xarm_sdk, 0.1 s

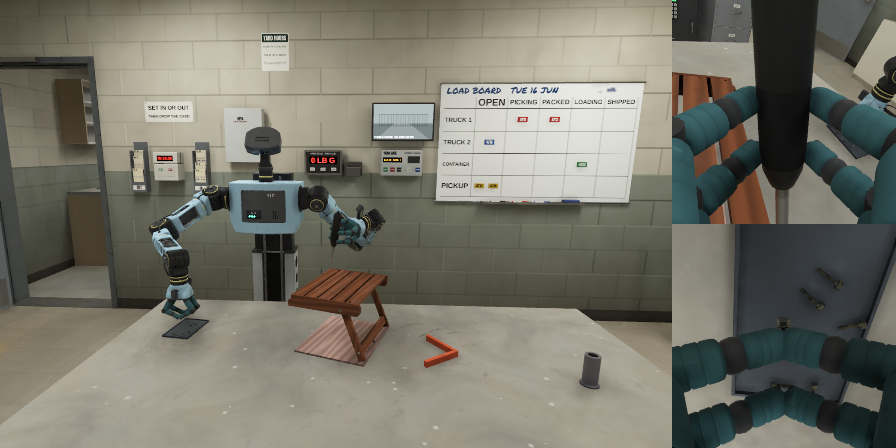R 531 -201 40, 0 0 -100, -2 100 0, 0, tips 19 -5 108, 19 4 108, -19 6 108, -19 -5 108. L 417 339 330, 74 -66 -15, -60 -74 31, 21, tips 19 19 130, 19 -19 130, -19 -19 130, -19 19 130. Base. Camera 1825 425 625, -98 -6 -18, -6 100 0
right.set_servo_cartesian([530.9, -201.2, 39.5, 179.8, 0.0, -179.0])
right.set_gripper_position(0)
right.move_thumb(18.6, -4.6, 108.4)
right.move_index(18.6, 4.4, 108.4)
right.move_middle(-18.6, 5.6, 108.5)
right.move_ring(-18.6, -5.5, 108.5)
left.set_servo_cartesian([416.9, 338.8, 329.7, 115.4, -70.1, 24.2])
left.set_gripper_position(163)
left.move_thumb(18.5, 19.1, 129.6)
left.move_index(18.6, -18.5, 130.0)
left.move_middle(-18.6, -18.8, 130.2)
left.move_ring(-18.6, 18.9, 130.0)
base.move(0.0, 0.0, 0.0)

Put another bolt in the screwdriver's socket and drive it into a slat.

right.set_servo_cartesian([524.0, -199.4, 40.9, 179.9, -0.1, -190.5])
right.move_thumb(18.6, -1.0, 106.1)
right.move_index(18.6, -1.6, 104.1)
right.move_middle(-18.6, -1.2, 103.6)
right.move_ring(-18.6, 1.3, 103.6)
left.set_servo_cartesian([435.6, 288.4, 302.1, 115.6, -61.1, 23.5])
left.set_gripper_position(52)
left.move_thumb(18.8, -3.7, 118.8)
left.move_index(19.6, 16.7, 109.9)
left.move_middle(-17.6, 17.0, 110.0)
left.move_ring(-17.6, -16.6, 108.3)
base.move(0.1, -0.2, 0.0)
